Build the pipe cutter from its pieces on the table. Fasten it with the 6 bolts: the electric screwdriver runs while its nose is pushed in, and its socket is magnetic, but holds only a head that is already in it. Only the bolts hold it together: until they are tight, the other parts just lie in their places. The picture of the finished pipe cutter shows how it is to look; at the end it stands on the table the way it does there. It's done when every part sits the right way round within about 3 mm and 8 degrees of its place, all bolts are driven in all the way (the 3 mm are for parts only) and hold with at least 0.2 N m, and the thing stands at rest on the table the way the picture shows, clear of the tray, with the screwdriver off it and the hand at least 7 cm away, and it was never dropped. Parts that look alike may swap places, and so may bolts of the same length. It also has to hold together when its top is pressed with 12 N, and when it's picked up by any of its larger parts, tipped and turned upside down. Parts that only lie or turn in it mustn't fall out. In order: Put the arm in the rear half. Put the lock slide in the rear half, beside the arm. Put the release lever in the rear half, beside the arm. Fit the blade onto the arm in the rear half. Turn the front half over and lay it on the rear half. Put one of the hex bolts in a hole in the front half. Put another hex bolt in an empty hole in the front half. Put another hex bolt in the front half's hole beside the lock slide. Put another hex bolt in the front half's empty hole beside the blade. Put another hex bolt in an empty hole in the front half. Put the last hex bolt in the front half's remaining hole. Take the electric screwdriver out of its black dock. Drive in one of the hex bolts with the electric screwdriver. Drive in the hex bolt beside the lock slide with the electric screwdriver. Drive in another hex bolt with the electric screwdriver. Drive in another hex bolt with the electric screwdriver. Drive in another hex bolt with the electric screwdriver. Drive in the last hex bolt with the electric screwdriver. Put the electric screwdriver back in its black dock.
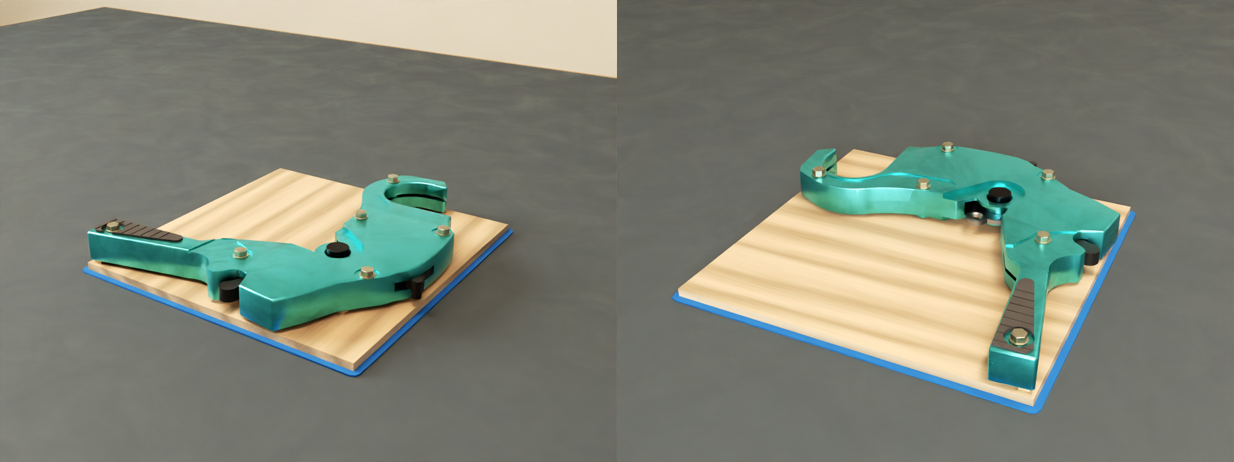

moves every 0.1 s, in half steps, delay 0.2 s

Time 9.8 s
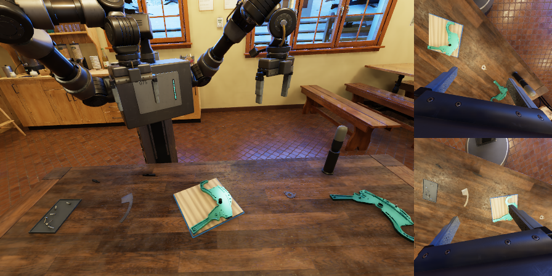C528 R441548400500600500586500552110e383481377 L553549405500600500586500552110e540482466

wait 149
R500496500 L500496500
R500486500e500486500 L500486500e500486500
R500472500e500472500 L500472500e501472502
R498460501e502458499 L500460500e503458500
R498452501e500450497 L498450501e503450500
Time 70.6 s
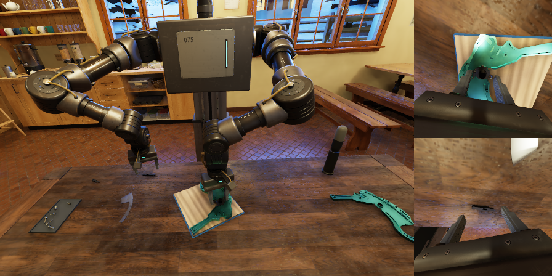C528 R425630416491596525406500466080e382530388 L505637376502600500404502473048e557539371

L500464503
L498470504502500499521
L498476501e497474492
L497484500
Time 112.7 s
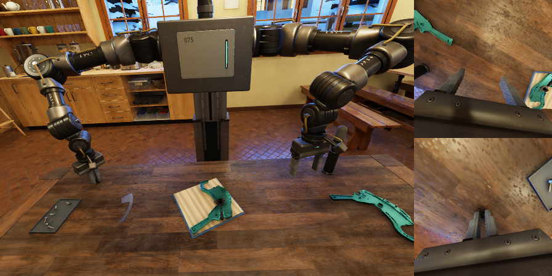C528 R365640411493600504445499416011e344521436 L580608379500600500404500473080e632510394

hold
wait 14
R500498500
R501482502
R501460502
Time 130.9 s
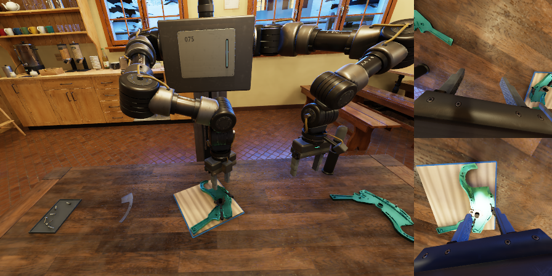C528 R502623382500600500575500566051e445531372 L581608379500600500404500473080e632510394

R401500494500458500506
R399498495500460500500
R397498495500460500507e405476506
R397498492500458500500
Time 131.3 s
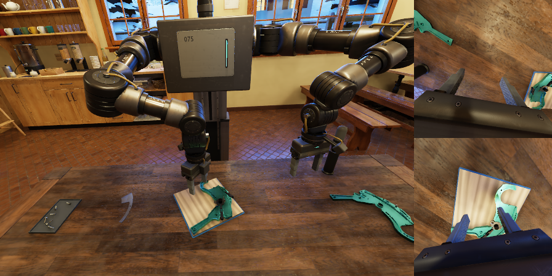C528 R483623380500600500554500584064e430528371 L580608379500600500404500473080e632510394

R396500491501458502507
R397500492501460502500
R401500494500460500507
R397500492500458500500
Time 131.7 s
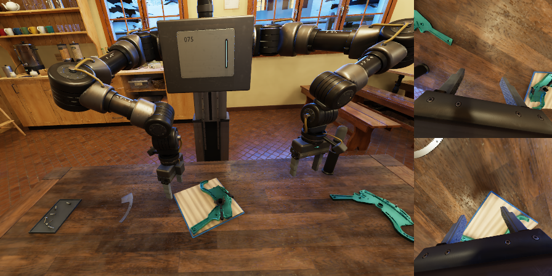C528 R458623377500600500522500598078e404522375 L580608379500600500404500473080e632510394

R397498489500458500506e416474538
R399498491500458500500
R400498492500458500507
R403500493500460500500
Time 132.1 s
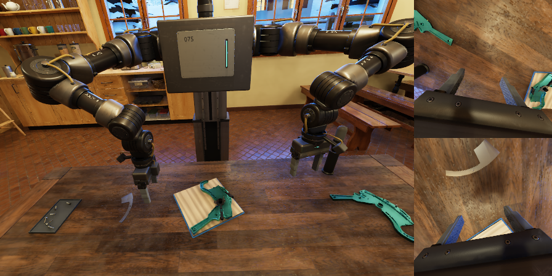C528 R437623375500600500491500600091e385518383 L580608379500600500404500473080e632510394

R408500493500462500500
R429500497500470500500
R452500500500480500500
R474500500498490501500
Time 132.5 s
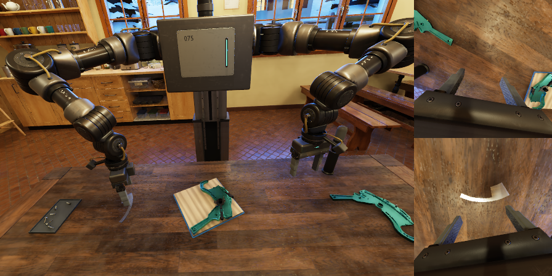C528 R417623374500600500464500593098e372515392 L580608379500600500404500473080e632510394

R492500499498496501505
hold
hold
R500500500500500500497
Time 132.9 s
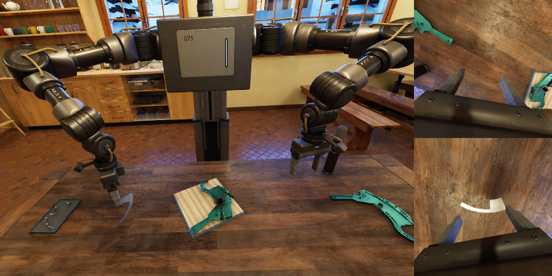C528 R412623374500600500457500590102e369514394 L580608379500600500404500473080e632510394

hold
hold
hold
hold
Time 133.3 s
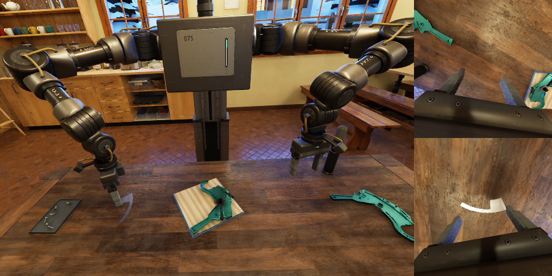C528 R412623374500600500457500590100e369514394 L580608379500600500404500473080e632510394

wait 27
R501500502500500500497
R503506500
R506512501
R508518501500500500497
R511522501
R512526503501500502497
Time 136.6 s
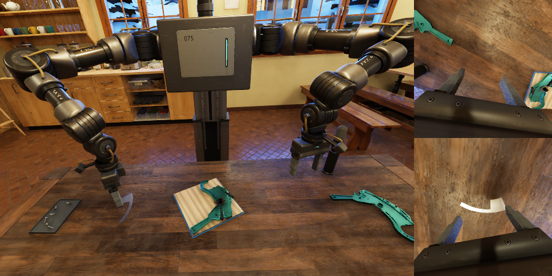C528 R413625374500600500457500590094e371516393 L580608379500600500404500473080e632510394

R514526502
R515526503500500500497
R514524502
R511520501498500501497
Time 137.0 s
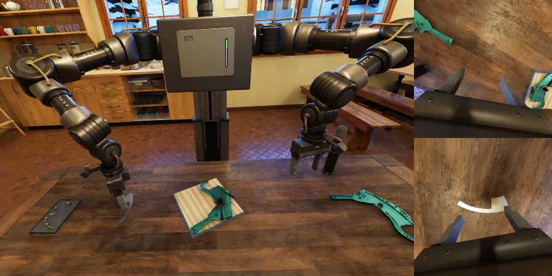C528 R416630374499600501457499590088e374521391 L580608379500600500404500473080e632510394

R508514501
R503508500500500500497
hold
R500500500500500500497
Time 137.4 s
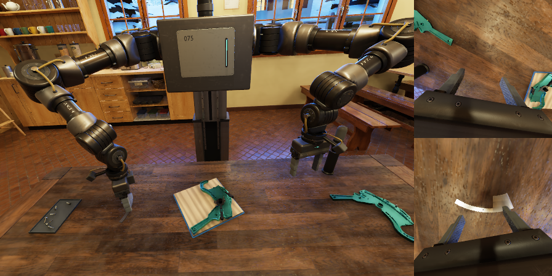C528 R418634374499600500457500590082e376523390 L580608379500600500404500473080e632510394

hold
R500498500500500500497
hold
R500500500500500500497
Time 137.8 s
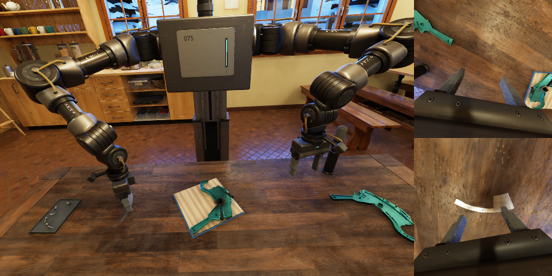C528 R418634374499600500457500590076e376523390 L580608379500600500404500473080e632510394

hold
R501500502500500500497
hold
R500500500500500500497
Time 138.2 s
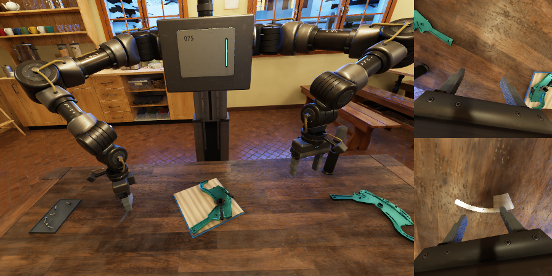C528 R418634374499600500457500590070e376523390 L580608379500600500404500473080e632510394

hold
R500500500500500500497
hold
R500500500500500500497
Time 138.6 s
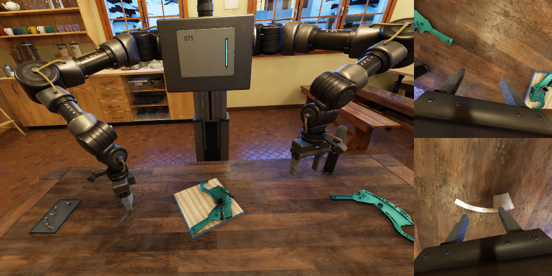C528 R418634374499600500457499590064e376523390 L580608379500600500404500473080e632510394

hold
R500506500500500500460
R501518502500500500460
R501528502498500501464
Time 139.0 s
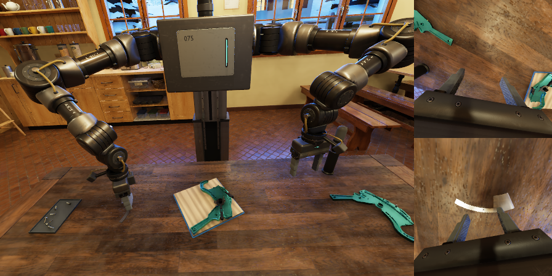C528 R418634374499600500457499590054e376524390 L580608379500600500404500473080e632510394

R500524500
R500516500
hold
hold
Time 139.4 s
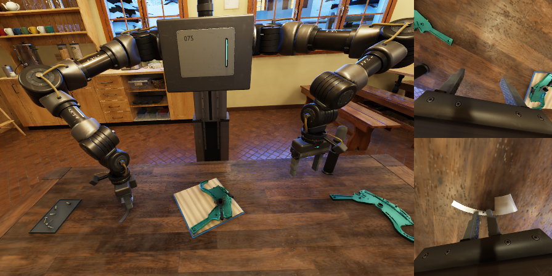C528 R418639374498600500457500590011e377527390 L580608379500600500404500473080e632510394

R500500500500500500489
hold
hold
hold
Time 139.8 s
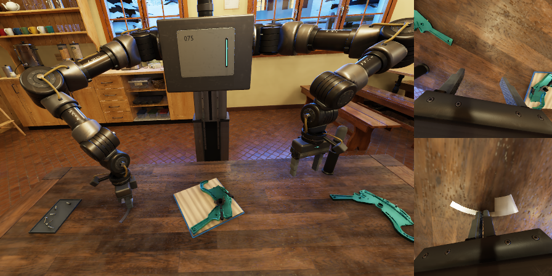C528 R418640374498600499457500590003e378528390 L580608379500600500404500473080e632510394

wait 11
R500494500
R500474500
R500448500
R506426498e489448496
R517420499
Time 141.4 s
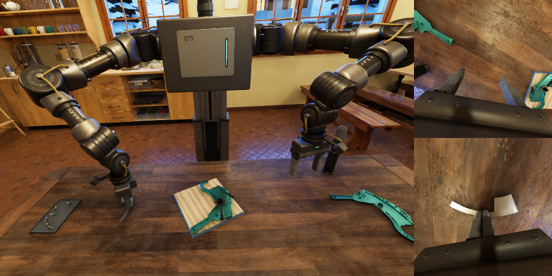C528 R418636374498600499457500590002e376524391 L580608379500600500404500473080e632510394

R541438501
R565464502502498499500
R588484502502496499500e567496452
R601494502500496500500
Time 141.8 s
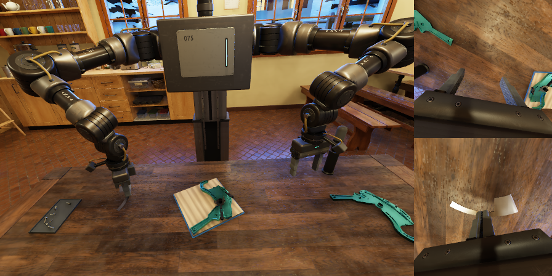C528 R424622374499600499457500590002e379516387 L580608379501600500404500473080e632510394

R606498503500496500500
R609498503500496500500
R608498504500496500500
R605498504500496500500e598508466
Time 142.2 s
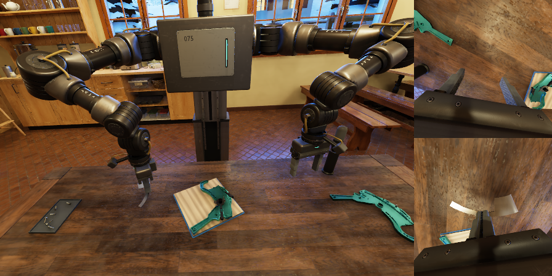C528 R445621375499600499454500589002e398518376 L580608379500600500404500473080e632510394

R604500502499496498500
R605500501499496498500
R605498501500496500500e602506484
R606496503500496500500
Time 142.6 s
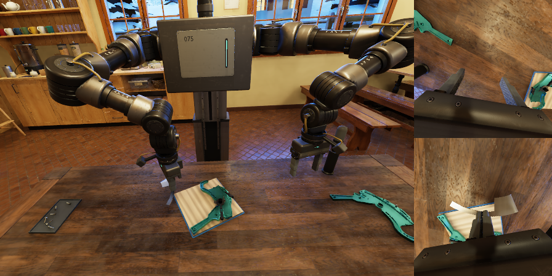C528 R468620376499600499452501588002e419521371 L580608379500600500404500473080e632510394

R605498501499496498500
R604500499499496498500
R605500501499496498500e601504509
R601500502499496498500
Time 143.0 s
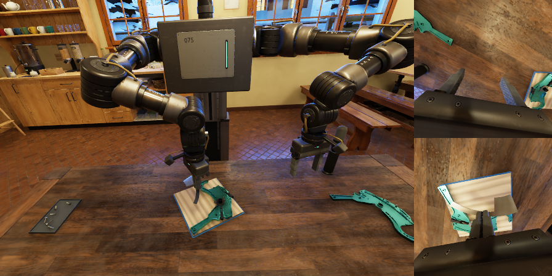C528 R491620377499600499449501586002e441523370 L580608379500600500404500473080e632510394

R581510502
R555524502500498500500
R528538501
R510546497
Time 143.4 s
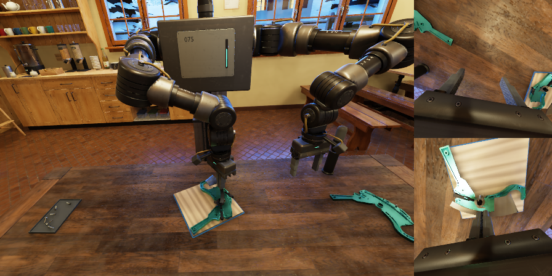C528 R510622377500600499447501585002e458525374 L581608379500600500404500473080e632510394

R502548499
R499542498
R500522500
R498506501
